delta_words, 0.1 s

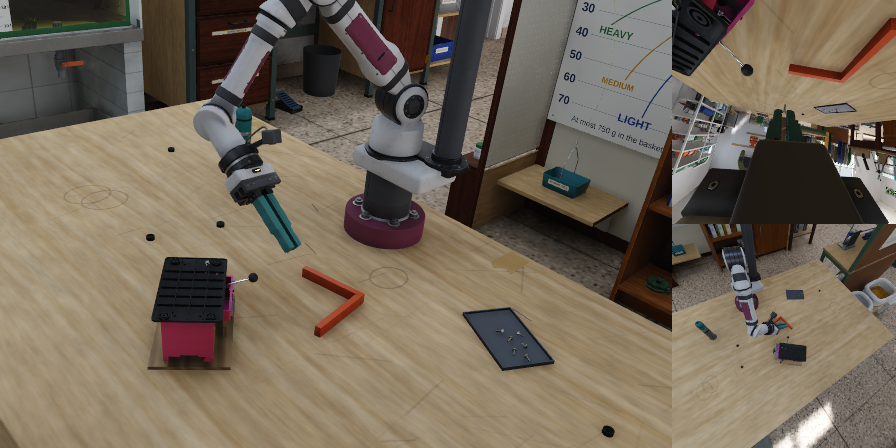R -23 557 917, 58 60 -55, 62 11 78, 6. Camera 699, 5 49 87, 100 -9 0

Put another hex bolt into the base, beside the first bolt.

R left 55 up 3 near 3 tipnear 4 cw 5 tipright 7 close 6
